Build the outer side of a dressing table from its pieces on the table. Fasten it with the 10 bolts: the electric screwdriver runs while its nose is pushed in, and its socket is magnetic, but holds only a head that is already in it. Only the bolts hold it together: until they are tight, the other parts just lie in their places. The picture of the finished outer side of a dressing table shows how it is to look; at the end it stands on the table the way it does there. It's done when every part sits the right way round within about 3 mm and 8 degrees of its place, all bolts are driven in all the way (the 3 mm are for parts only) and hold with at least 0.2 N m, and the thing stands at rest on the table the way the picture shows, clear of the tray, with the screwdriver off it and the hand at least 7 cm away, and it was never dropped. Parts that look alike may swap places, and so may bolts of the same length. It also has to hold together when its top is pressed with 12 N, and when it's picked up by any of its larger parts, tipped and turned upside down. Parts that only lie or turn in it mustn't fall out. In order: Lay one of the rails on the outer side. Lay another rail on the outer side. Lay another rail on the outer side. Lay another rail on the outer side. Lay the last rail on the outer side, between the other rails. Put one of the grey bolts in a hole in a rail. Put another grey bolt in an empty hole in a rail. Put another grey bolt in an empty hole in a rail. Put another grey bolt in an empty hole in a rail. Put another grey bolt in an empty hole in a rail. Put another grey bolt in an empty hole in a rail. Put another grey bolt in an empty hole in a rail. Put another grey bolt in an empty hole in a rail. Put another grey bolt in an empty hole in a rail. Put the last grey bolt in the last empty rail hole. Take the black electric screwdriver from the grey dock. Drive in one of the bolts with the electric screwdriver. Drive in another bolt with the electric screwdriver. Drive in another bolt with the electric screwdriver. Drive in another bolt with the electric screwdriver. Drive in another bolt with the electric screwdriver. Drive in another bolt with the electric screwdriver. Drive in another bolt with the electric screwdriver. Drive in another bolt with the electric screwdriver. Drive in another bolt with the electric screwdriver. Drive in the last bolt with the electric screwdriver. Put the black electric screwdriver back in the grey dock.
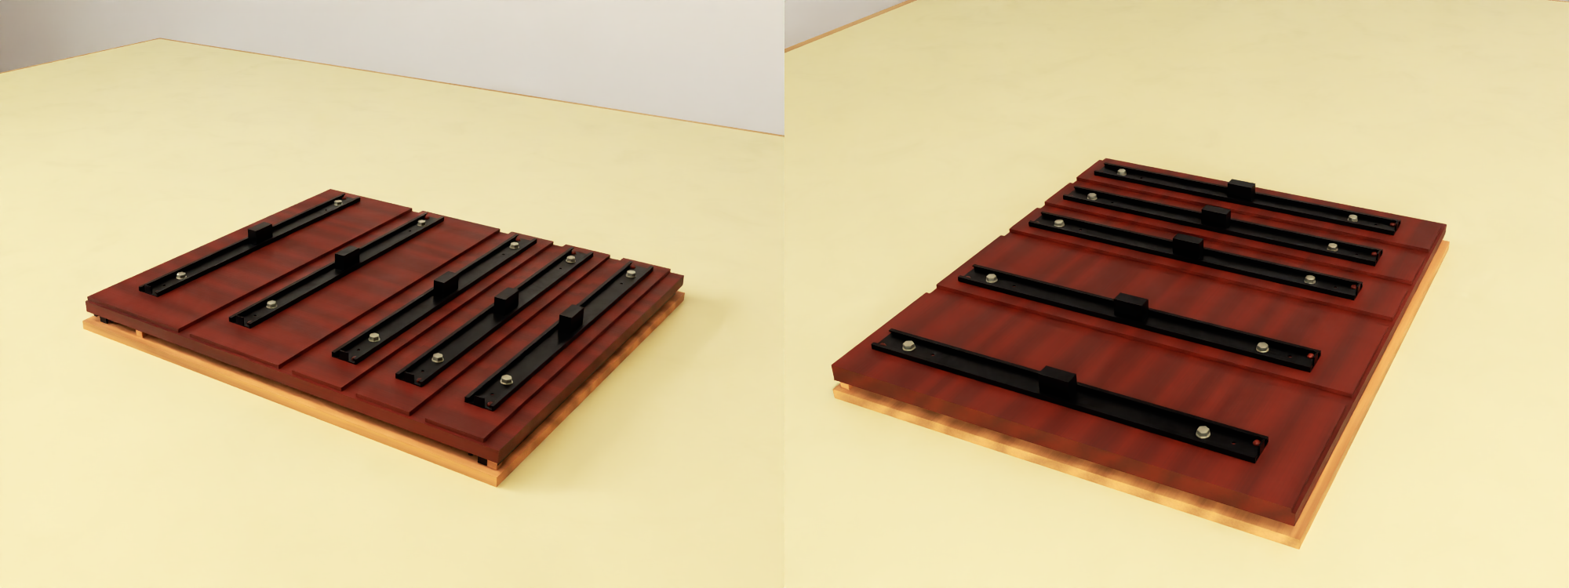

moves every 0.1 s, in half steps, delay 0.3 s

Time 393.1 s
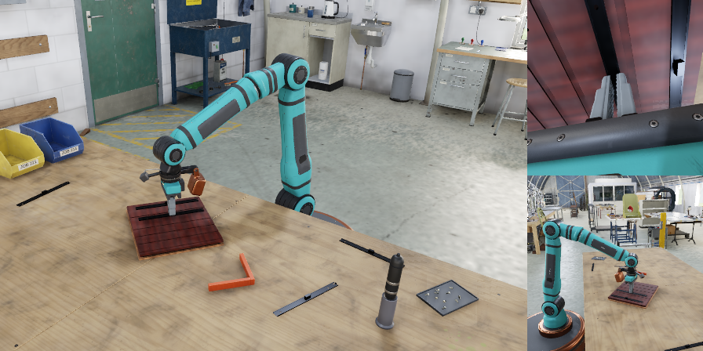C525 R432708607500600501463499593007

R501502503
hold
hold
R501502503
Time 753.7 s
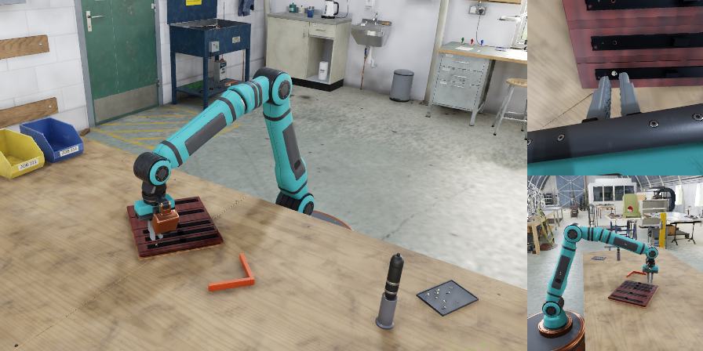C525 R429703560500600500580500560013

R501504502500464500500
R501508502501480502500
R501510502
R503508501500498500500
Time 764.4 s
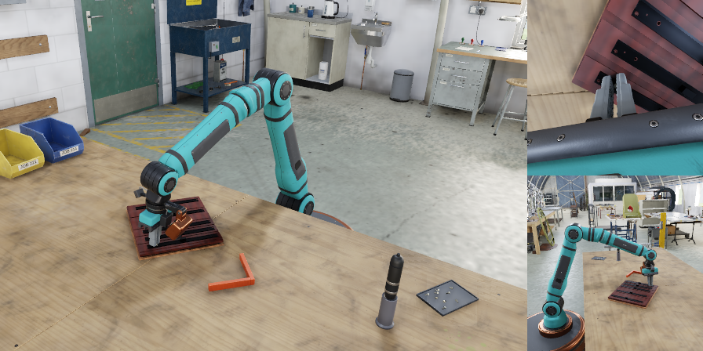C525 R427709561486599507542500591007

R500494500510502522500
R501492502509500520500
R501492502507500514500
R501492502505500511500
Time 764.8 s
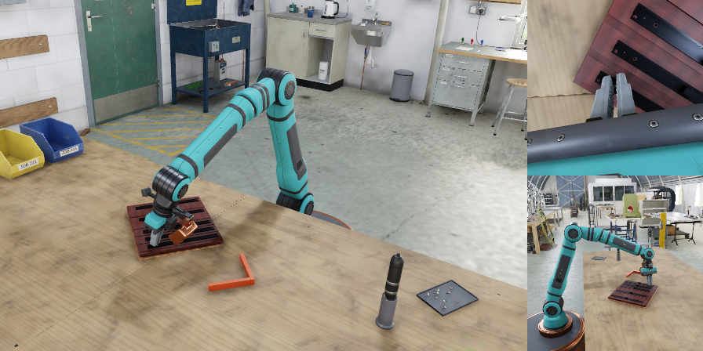C525 R427708561473595512542500591007

R499492503
R498492501
R499490503
R501490502
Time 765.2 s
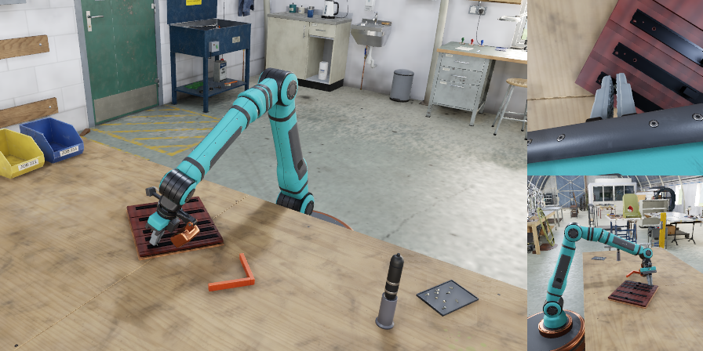C525 R427707561463591517543500590007

R501490502
R501490502
hold
hold
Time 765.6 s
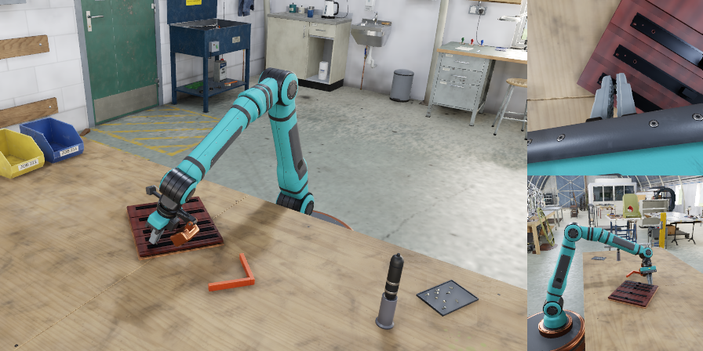C525 R426706561463591517543500590007

hold
hold
R501498502
hold
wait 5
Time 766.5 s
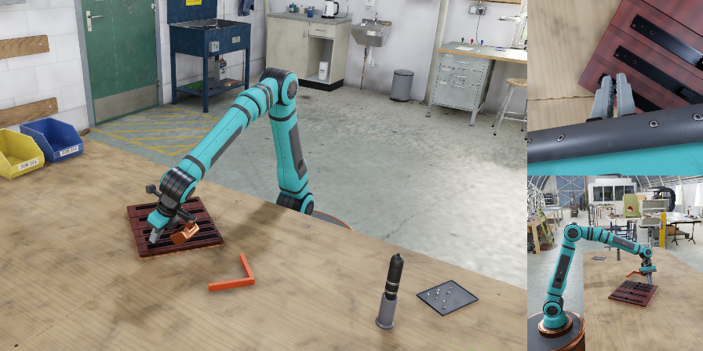C525 R426705561463591517543500590007

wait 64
R501496502
R504480500
R511460499500502500500
R543452497499512498500
R582460494498522496500
R615478490497530495500
R633490485496534493500
R638500485496538493500
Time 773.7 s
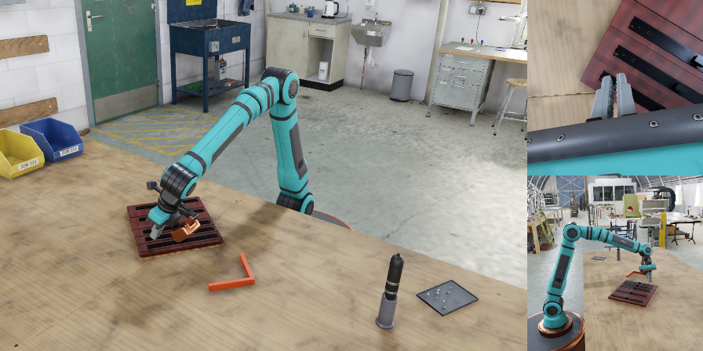C525 R428701561463591518544500590007

R641502487496538493500
R643502490497538492500
R641498490496538493500
R639496487496538493500
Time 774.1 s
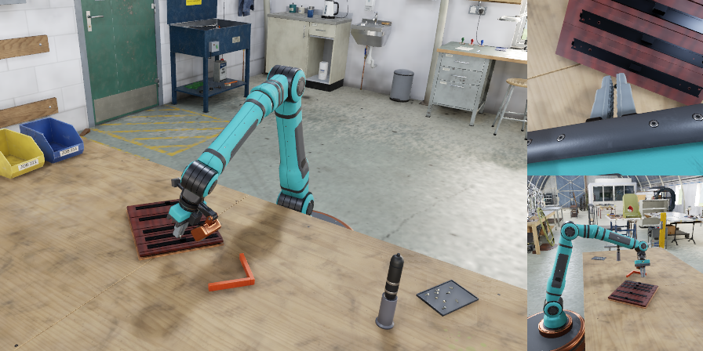C525 R448698558469593522560501580007

R637496486496538493500
R638498486495538493500
R639498485495538494500
R641498484493538493500
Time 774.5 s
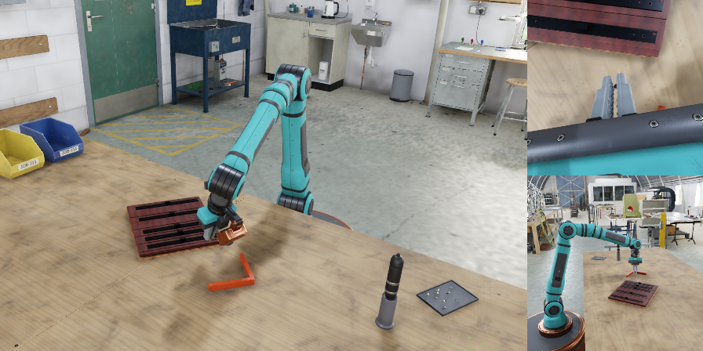C525 R472698556477594526576500565007

R639496483492538493500
R639498480494538495500
R639500476494538495500
R641502474493538497500
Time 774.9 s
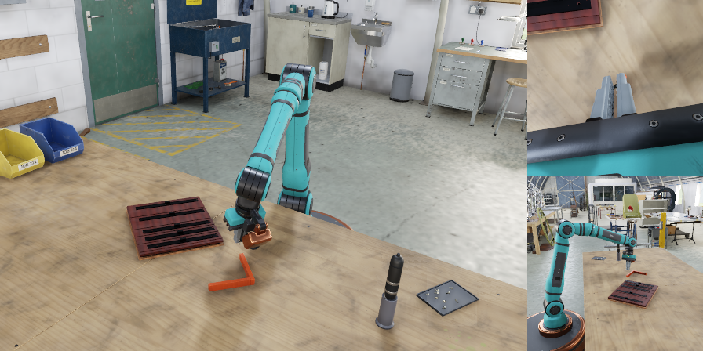C525 R495698553485595528589500546007

R643500476492538497500
R645498479493538496500
R645498482493538496500
R643500482492538497500
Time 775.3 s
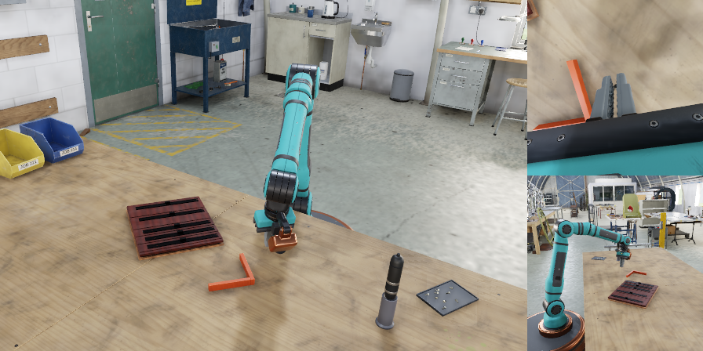C525 R518698549493596526597500526007

R643502482492538497500
R639504480492538498500
R636504479492538498500
R635506477492538499500
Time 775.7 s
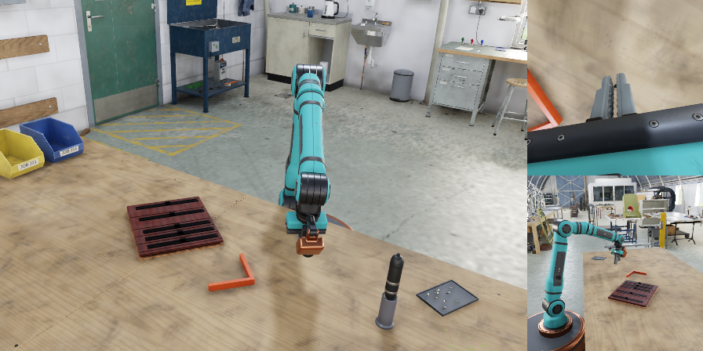C525 R543698546498597523600501505007

R635508480492538499500
R637510484492538499500
R639506486492538500500
R640502486492538500500
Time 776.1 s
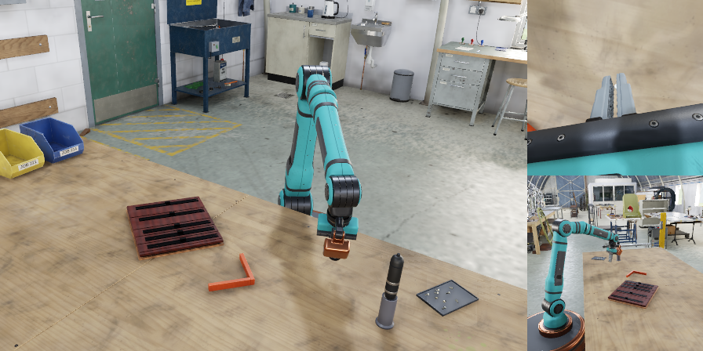C525 R565699542502598519598501483007

R640500487494538500500
R640500487494538500500
R637500490494538501500
R636500489492538502500
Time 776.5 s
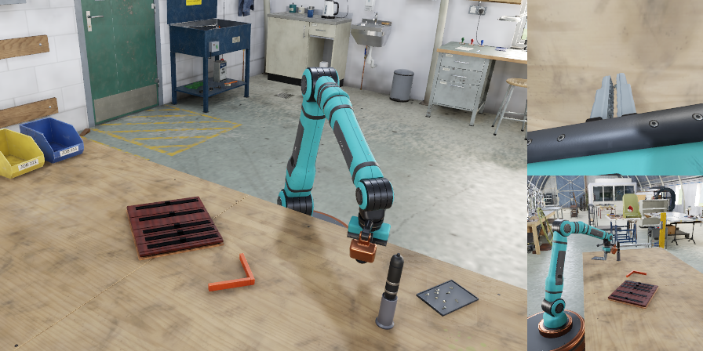C525 R588701539505599514592501462007

R635500486492538503500
R636502485495538503500
R636500481495538504500
R636502481496538504500
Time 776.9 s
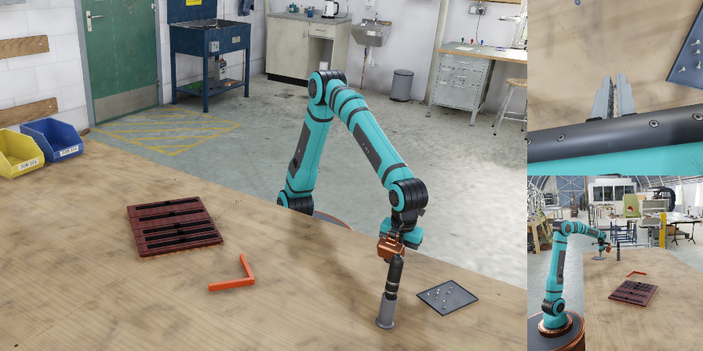C525 R609701537505599510583501444007

R636504480494538503500
R626510481495534503500
R611516486495530503500
R579524490496522502500
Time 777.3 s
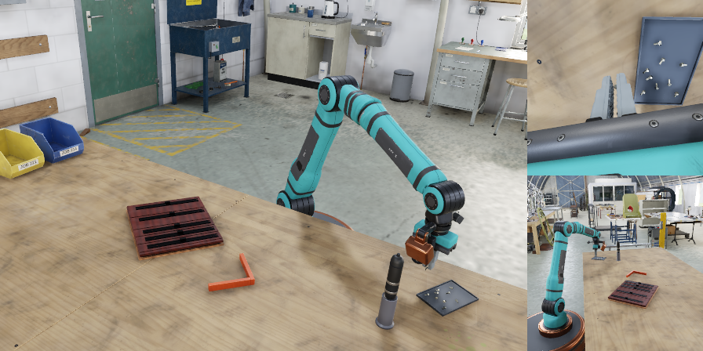C525 R634702534503600505567501425007

R545530496
R517528499
R505524503
R501516503
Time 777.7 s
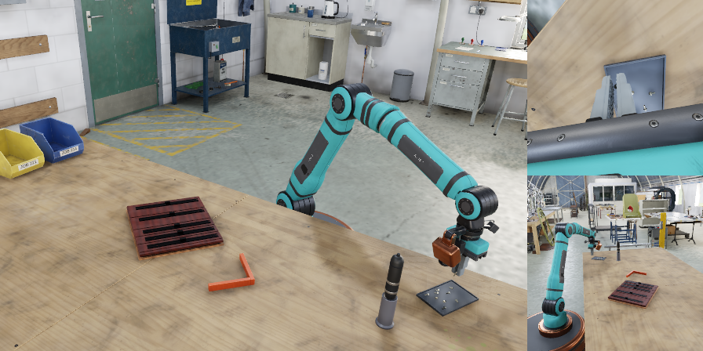C525 R654705530500600501552501414007

R500508504
R501502503
hold
hold
